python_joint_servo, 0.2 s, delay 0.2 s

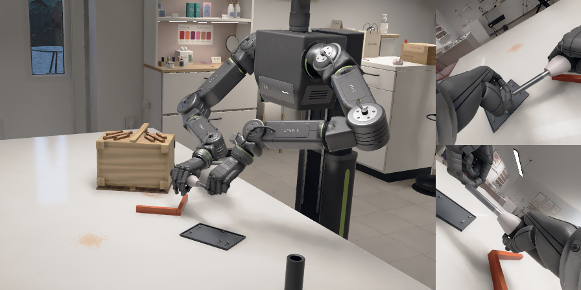R joints 44 16 -88 96 -21 -55 84, 494 104 66, 43 25 -87, 79 37 50, 0, tips 13 40 101, 17 46 104, 5 27 96, -11 39 103, -22 39 90. L joints 36 65 -66 125 22 -61 87, 452 220 94, 5 -22 -97, -98 -22 0, 0, tips 14 -35 89, 16 -45 92, 5 -37 52, -9 -37 47, -19 -35 42. Torso joints 742. Base. Camera 1152 1484 622, -47 -84 -26, -88 48 4
right.servo_j([0.771, 0.285, -1.542, 1.670, -0.375, -0.955, 1.462])
right.gripper.move(0.000)
right.move_thumb(0.013, 0.040, 0.101)
right.move_index(0.017, 0.046, 0.104)
right.move_middle(0.005, 0.027, 0.096)
right.move_ring(-0.011, 0.039, 0.103)
right.move_little(-0.022, 0.039, 0.090)
left.servo_j([0.629, 1.133, -1.151, 2.183, 0.384, -1.063, 1.518])
left.gripper.move(0.000)
left.move_thumb(0.014, -0.035, 0.089)
left.move_index(0.016, -0.045, 0.092)
left.move_middle(0.005, -0.037, 0.052)
left.move_ring(-0.009, -0.037, 0.047)
left.move_little(-0.019, -0.035, 0.042)
torso.move(0.742)
base.move(0.000, 0.000, 0.000)

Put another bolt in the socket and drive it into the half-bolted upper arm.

right.servo_j([0.769, 0.267, -1.543, 1.663, -0.370, -0.972, 1.453])
right.move_thumb(0.017, 0.057, 0.094)
right.move_index(0.017, 0.032, 0.098)
right.move_little(-0.021, 0.039, 0.090)
left.servo_j([0.630, 1.128, -1.152, 2.185, 0.382, -1.067, 1.519])
left.move_thumb(0.019, -0.051, 0.078)
left.move_index(0.020, -0.029, 0.079)
left.move_ring(-0.009, -0.037, 0.046)
left.move_little(-0.018, -0.035, 0.042)
